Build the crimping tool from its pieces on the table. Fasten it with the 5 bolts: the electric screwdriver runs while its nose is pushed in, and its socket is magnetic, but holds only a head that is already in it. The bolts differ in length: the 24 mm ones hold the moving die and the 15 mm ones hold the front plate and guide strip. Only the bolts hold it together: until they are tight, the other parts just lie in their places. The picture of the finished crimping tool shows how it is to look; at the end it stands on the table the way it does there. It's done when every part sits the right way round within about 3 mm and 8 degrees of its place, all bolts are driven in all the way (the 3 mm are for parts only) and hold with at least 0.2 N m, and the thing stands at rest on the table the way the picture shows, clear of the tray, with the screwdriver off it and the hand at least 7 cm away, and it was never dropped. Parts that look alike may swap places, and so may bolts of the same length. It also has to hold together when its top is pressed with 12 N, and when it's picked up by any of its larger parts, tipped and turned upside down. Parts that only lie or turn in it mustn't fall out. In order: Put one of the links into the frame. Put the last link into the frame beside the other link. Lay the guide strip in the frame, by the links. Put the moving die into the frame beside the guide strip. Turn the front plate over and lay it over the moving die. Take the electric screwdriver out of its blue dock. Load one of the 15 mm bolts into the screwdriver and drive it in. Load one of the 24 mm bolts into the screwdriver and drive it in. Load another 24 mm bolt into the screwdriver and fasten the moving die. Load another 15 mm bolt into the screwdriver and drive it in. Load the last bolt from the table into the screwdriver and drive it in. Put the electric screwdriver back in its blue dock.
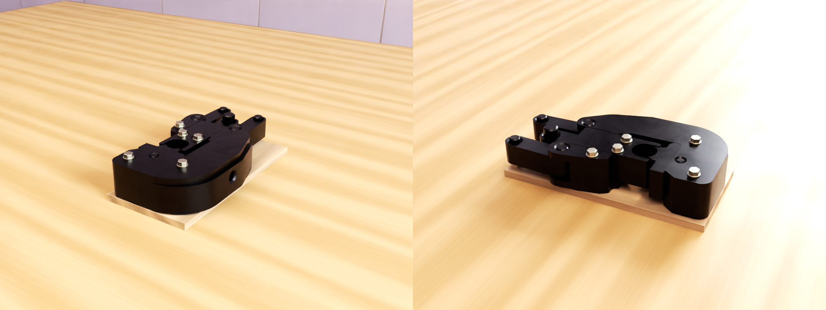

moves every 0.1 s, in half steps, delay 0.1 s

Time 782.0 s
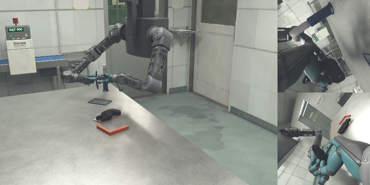C517 R425633773595501532532509406015t517526607i517569607m507545563r490543556e409605856 L423640772406508468532506406026t516481607i516424608m506457570r490458561e522624687

Lr500501504
L509498502
L523494507r500501501
L536486510
L539476513
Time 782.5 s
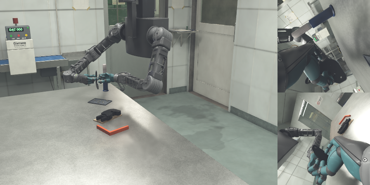C517 R425633773595501532532509406015t517526607i517569607m507545563r490543556e409605856 L426639773405509468532506405028t516483607i516423608m506457574r490460566e523624687

L533472511
L523476507
L513484503
Rt501511496
hold
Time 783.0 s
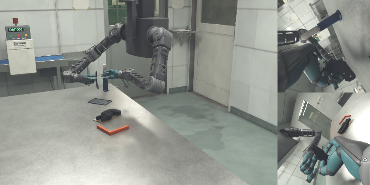C517 R425633773595501532532509406015t517526607i517569607m507545563r490543556e409605856 L433633775406509468532506405028t516483607i516423608m506457574r490460566e527625687

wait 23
Rt500511496
hold
hold
hold
hold
hold
hold
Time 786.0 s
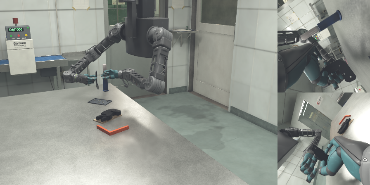C517 R425633773595501532532509406015t516526607i517569607m507545563r490543556e409605856 L433633775406508468532506406028t516483607i516423608m506457574r490460566e527625687

hold
hold
hold
Rt502511496
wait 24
Ri502490496
hold
hold
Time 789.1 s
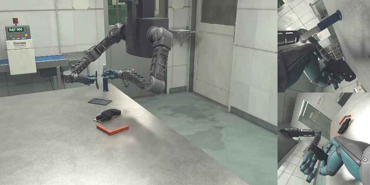C517 R425633773595501532532509406015t517526607i517569607m507545563r490543556e409605856 L433633775406508468532506406028t516483607i516423608m506457574r490460566e527625687

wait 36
Rt501511495
hold
hold
hold
hold
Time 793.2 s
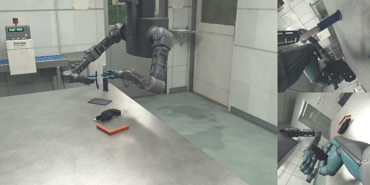C517 R425633773595501532532509406015t516527607i517569607m507545563r490543556e409605856 L433633775406508468532506406028t516483607i516423608m506457574r490460566e527625687

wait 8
L497504500500500503500
L489514498500500506500
L476524495499500507500
L460532491498498511500e482500508
L453530490499498513500
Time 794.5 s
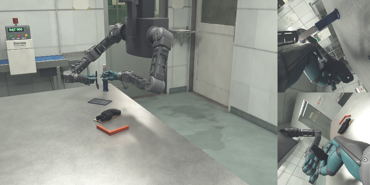C517 R425633773595501532532509406015t516527606i517569607m507545563r490543556e409605856 L430636775405505468532507406028t516483607i516423608m506457574r490460566e526625688

L460518489
L474506490
L488502495
hold
hold
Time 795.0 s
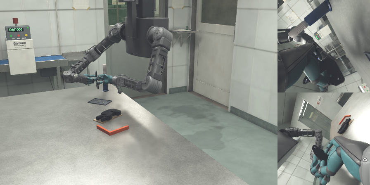C517 R425633773595501532532509406015t516527606i517569607m507545563r490543556e409605856 L422640772405500467532509406028t516483607i516423608m506457574r490460566e522625689

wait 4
Lt500498500i500501500
Lt500494499i500505499m500500499r500500499
Lt500491498i501509497m500500497r500500497
Lt501489498i502510497
Lt501493498i501506498m500500497r500500497
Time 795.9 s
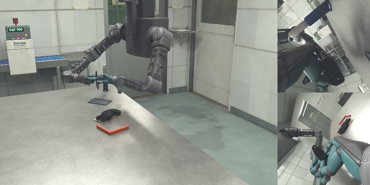C517 R425633773595501532532509406015t517527606i517569607m507545563r490543556e409605856 L422640773405500467532509406021t516478606i517428607m506457573r490460565e522625689

Rt501511496 Lt501493498i501505499m500500497r500500497
Lm500500497
Lt501490497i501508498m500500497r500500497
Lt501489497i501509498m500500497r500499497
Lm500500497
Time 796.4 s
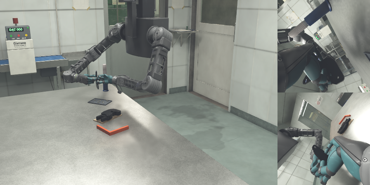C517 R425633773595501532532510406015t517526607i517569608m507545563r490543556e409605856 L422640772405500468532509406016t517475606i518432606m506457568r490460560e522625689

Ri502489495 L500500500499500502500m500500497r500499498
Lm500499498r500499498
Li502509496m500499498
Lm500499499r500499499
Lm500499499r500499499
hold
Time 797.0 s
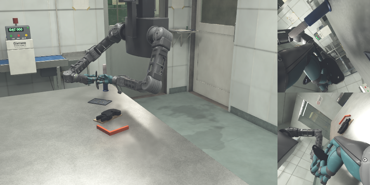C517 R425633773595501532532510406015t517526607i517569608m507545563r490543556e409605856 L422640772405499468532508406016t517475606i518432607m506455563r490457556e522625689

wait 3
Rt501509497i502491496
Rt500504499i501496499
Rt500499500i500501500
Rt500497501i500503500
Rt499495501i499505500 Li501510496
Rt499492500i499508500m500499504r500499504
Ri499507500m500499506r500499505
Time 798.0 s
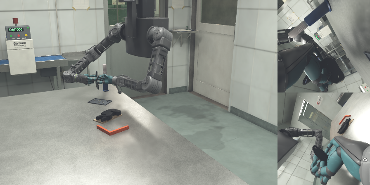C517 R425633773595501532532509406019t517524607i517571608m507545563r490543556e409605856 L422640772405499468532508406016t517475606i518432607m506455563r490457556e522625689

Ri499505499m500500506r500499505
Rt500497500i500502500m500500506r500499505 Lt499490497
Ri500499500m499500506r500499505
Rt500499500i500499500r500499504
R487502497m500500502
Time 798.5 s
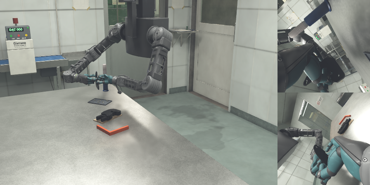C517 R425633773595501532532509406030t516516607i516579608m506544572r490541564e409605856 L422640773405499468532508406016t518474606i517432607m506455563r490457556e522625689

R471502491
R455500485 L498498499
R445500481
R448500484
R461498487
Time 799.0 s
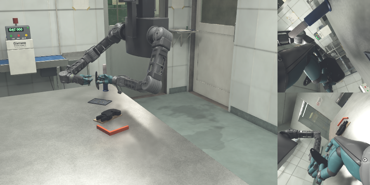C517 R416633770595501532532509406029t516516607i516578607m506544574r490540566e407605850 L422640772405499468532508406016t518474606i517432607m506455563r490457556e522625689

R477498493 Lt498490497
hold
hold
hold
Li502511495
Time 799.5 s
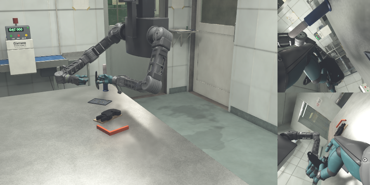C517 R411633768595501532532509406029t516516607i516578607m506544574r490540566e406606845 L422640772405499468532508406016t517474606i517432607m506455563r490457556e522625689

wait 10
Lt499491498
hold
hold
Lt499490497
hold
hold
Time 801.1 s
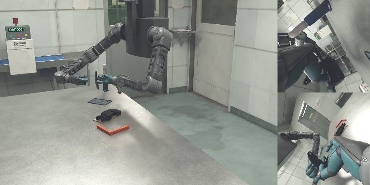C517 R411633768595501532532509406029t516516607i516578607m506544574r490540566e406606845 L422640772405499468532508406016t517475607i517432607m506455563r490457556e522625689

hold
hold
hold
hold
hold
hold
hold
Li502511494
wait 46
Lt498490498
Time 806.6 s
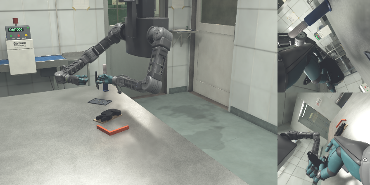C517 R411633768595501532532509406029t516516607i516578607m506544574r490540566e406606845 L422640772405499468532508406016t516475606i517432607m506455563r490457556e522625689

hold
hold
hold
hold
Lt500489496
hold
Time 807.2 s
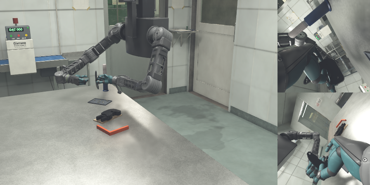C517 R411633768595501532532509406029t516516607i516578607m506544574r490540566e406606845 L422640772405499468532508406017t515475607i517432607m506455563r490457556e522625689

hold
Lt500490497
hold
hold
hold
